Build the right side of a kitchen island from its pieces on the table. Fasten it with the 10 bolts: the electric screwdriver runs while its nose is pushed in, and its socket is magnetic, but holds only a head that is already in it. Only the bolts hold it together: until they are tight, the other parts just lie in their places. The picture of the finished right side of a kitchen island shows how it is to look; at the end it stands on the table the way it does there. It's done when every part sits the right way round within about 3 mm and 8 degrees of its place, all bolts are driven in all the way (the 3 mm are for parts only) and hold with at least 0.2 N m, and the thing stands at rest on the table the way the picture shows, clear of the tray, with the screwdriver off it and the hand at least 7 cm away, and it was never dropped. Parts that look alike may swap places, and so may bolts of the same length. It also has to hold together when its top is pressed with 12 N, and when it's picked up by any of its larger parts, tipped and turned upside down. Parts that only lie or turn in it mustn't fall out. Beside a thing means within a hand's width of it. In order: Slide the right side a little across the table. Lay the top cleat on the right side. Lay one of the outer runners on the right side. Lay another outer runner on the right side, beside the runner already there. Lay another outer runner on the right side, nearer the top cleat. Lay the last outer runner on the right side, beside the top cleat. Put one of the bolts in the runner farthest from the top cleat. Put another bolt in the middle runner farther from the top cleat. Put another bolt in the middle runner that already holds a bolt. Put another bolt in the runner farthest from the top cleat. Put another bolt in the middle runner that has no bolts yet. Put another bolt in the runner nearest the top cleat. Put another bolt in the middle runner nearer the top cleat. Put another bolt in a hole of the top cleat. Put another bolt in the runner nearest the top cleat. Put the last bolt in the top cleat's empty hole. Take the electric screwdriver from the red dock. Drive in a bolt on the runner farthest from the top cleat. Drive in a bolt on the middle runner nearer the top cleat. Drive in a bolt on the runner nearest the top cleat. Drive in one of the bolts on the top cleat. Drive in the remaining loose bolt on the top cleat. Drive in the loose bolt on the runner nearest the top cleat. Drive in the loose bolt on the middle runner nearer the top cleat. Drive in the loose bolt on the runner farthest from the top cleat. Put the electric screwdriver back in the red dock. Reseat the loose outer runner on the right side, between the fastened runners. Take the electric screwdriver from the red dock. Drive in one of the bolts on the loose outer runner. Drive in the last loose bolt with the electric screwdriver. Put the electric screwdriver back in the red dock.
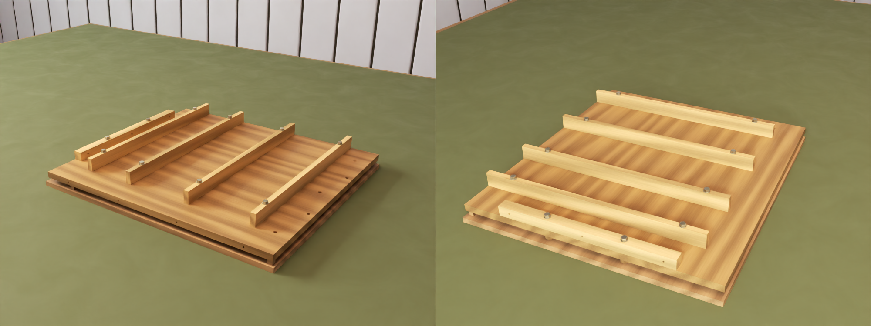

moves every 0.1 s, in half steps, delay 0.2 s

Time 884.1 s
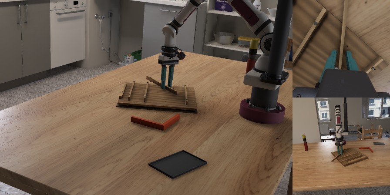C519 R527639679496600498585505553023

hold
hold
R500500500500498500477
hold
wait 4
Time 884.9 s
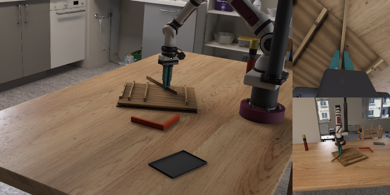C519 R527639679496600498584505554006

hold
hold
hold
hold
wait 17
